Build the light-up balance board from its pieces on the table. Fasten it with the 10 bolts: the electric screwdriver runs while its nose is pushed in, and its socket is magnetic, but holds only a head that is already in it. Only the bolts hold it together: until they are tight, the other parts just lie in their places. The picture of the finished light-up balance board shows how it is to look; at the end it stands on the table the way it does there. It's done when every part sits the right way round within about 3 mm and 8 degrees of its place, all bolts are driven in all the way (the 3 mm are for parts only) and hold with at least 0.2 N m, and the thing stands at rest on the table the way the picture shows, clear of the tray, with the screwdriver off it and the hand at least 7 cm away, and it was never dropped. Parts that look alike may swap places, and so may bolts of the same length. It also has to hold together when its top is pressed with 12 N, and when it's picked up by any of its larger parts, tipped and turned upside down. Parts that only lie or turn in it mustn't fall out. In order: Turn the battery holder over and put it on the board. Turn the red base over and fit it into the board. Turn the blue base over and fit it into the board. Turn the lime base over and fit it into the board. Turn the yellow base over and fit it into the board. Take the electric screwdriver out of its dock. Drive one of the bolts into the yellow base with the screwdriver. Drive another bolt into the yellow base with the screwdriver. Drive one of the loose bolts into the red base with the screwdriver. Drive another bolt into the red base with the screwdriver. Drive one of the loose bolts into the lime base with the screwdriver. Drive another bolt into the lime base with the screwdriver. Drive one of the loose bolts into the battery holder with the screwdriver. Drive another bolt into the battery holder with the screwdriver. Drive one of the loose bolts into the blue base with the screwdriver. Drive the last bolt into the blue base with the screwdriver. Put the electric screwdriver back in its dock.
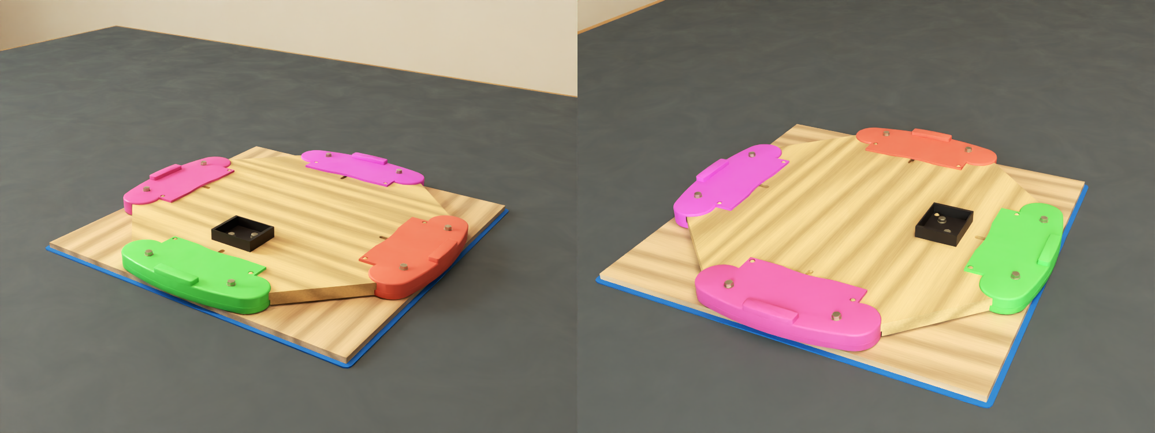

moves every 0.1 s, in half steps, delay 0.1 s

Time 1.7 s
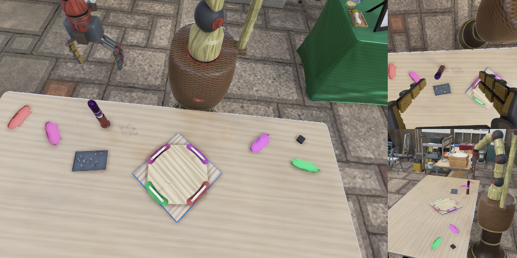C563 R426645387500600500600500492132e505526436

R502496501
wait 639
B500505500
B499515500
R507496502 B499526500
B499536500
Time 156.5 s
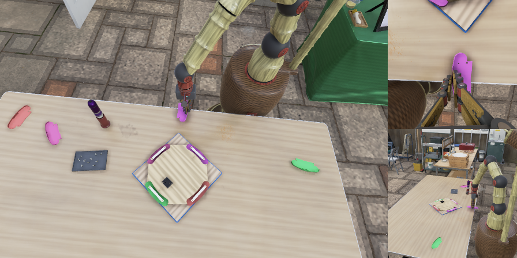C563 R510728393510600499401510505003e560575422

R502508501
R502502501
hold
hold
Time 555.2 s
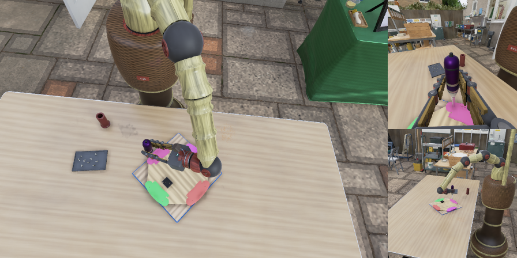C563 R468699326414536536538500592034e499595365

R499506502
R499506502
hold
hold
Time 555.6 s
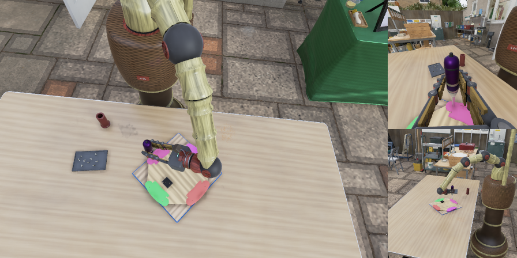C563 R468700326414535536538500592034e499596364

R497502503
hold
hold
R497502503
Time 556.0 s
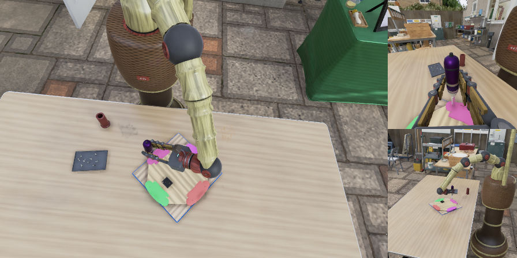C563 R468700326414535536538500592034e499597364

hold
hold
R497502503
hold
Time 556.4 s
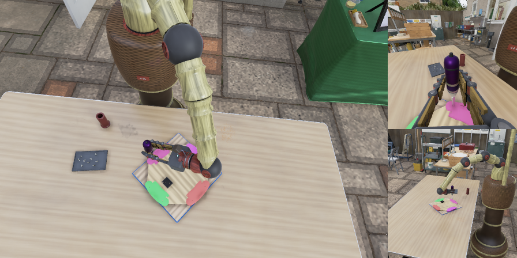C563 R468700326414535536538499592034e499597364

hold
R499502502
hold
hold
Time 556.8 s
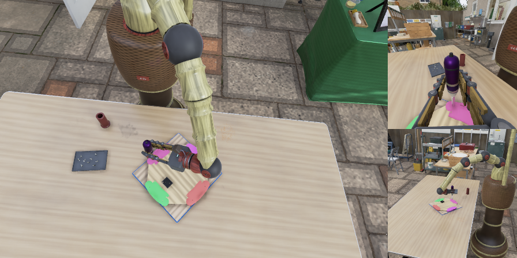C563 R468700326414535536538499592034e499597364

R497502503
hold
hold
hold
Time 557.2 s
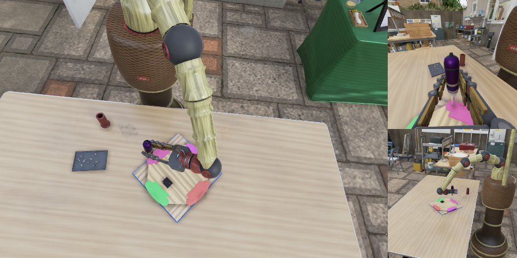C563 R468700326414535536538499592034e499597364

R499504502
hold
hold
hold
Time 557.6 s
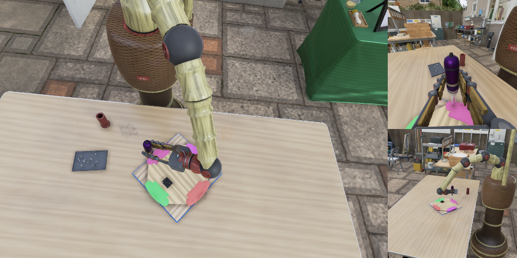C563 R468700325414535536538499592034e499597364

hold
hold
R497502505
R497504503
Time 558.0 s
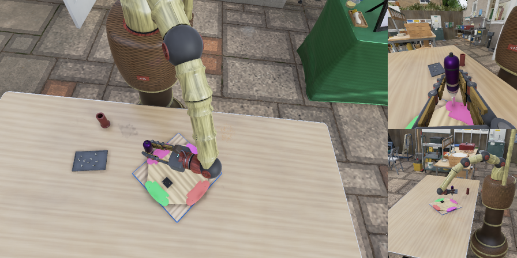C563 R468700325414535536538499592034e499597364

hold
hold
hold
hold
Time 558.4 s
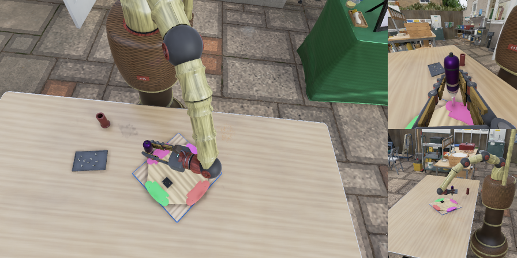C563 R468701325414535536538499592034e499597364

hold
hold
R497504505
hold
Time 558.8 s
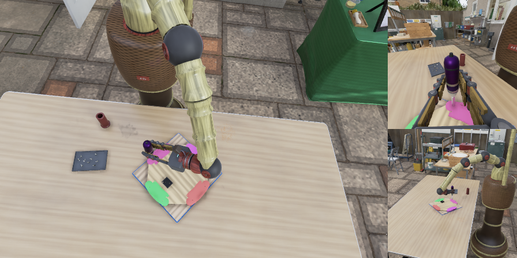C563 R468701326414535536538499592034e499597364

hold
hold
hold
R499504502
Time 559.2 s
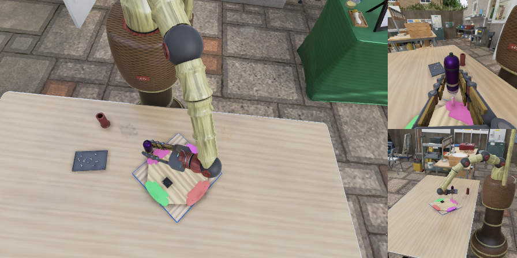C563 R468701326414535536538500592034e499597364

hold
hold
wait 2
R497502503
R497500503
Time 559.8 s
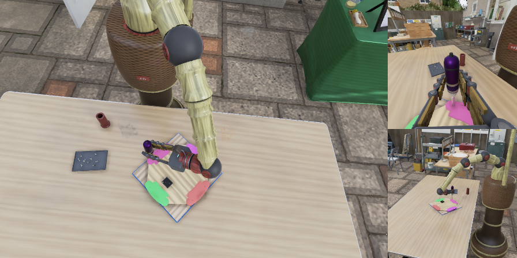C563 R468701326413535536538500592034e500598364

R497496503
R497492503
R497488503
R497484503
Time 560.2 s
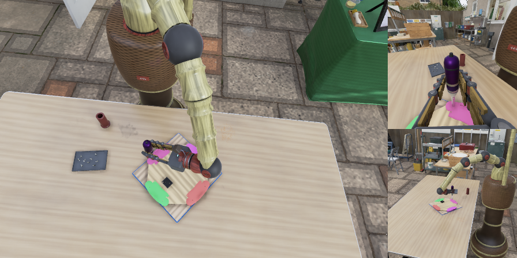C563 R468700326414535536538499592034e499596364

R499476502
R499470502
R499472504
R499476502
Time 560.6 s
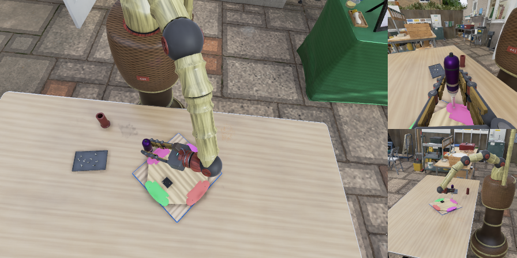C563 R468695326414536536538500592034e499591365

R499482502
hold
R499492502
hold
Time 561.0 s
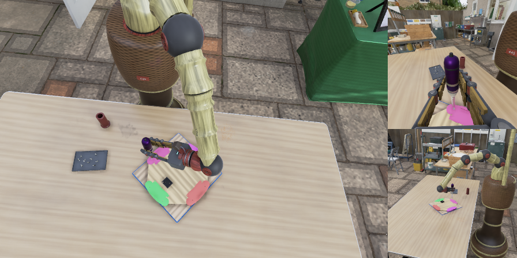C563 R468694326414536536538500592034e499590365

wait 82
R490496502
R480494503500496500500
R462494503500492500500
R441494504500488500500
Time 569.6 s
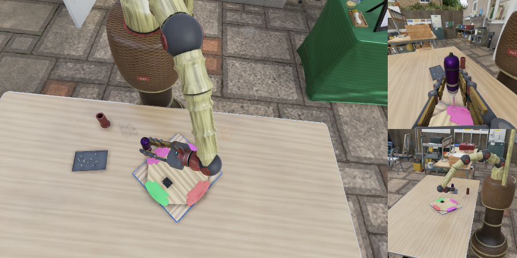C563 R466694326413536535537500593034e498589365

R421492505500486500500
R408490502500482500500
R402490504500480500500
R400494504500480500500
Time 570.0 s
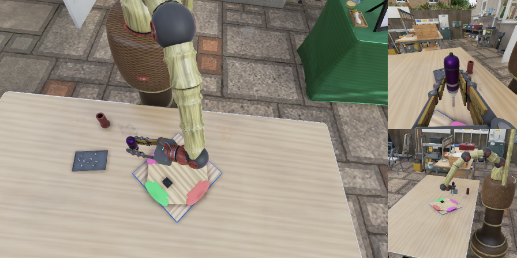C563 R449693326410536524526500597034e489580366

R400496504500480500500
R398496505500480500500
R399498507500480500500
R401498508500482500500
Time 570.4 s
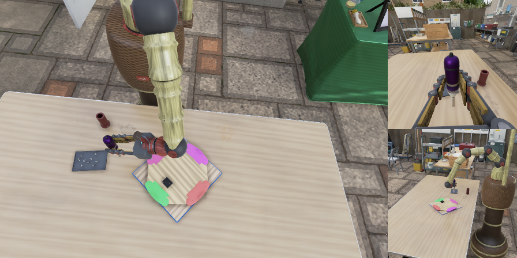C563 R427693327407536511512500599034e478574367

R402500506500480502500
R400500504500480502500
R398500505500480500500
R396502503500480500500e426500510
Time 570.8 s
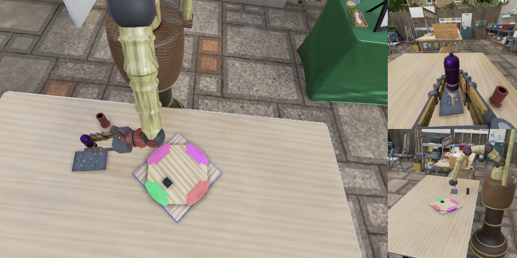C563 R406694327407536498498500600034e465571367

R404506503500482500500
R415512505500484500500
R435510502500488500500
R455514503500492500500
